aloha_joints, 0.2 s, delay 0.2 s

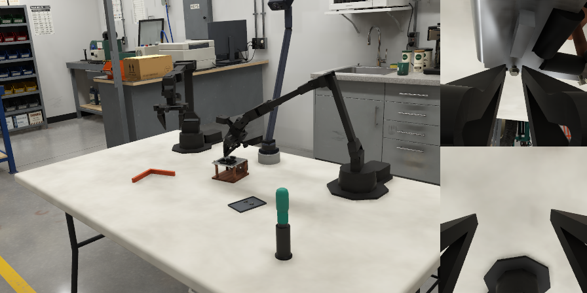R joints 36 -10 108 0 81 -1, 307 -291 189, 1 1 -100, 60 -80 0, 62. L joints 71 19 98 4 29 -4, 231 -38 91, 16 -54 -82, 95 30 -2, 14. Camera 1430 1217 632, -65 -70 -28, -72 69 -6
[1.234, 0.327, 1.707, 0.064, 0.509, -0.070, 0.20, 0.627, -0.182, 1.889, 0.001, 1.415, -0.018, 0.95]

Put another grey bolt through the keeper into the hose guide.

[1.199, 0.275, 1.691, 0.064, 0.588, 0.076, 0.46, 0.627, -0.182, 1.889, 0.001, 1.415, -0.018, 0.95]
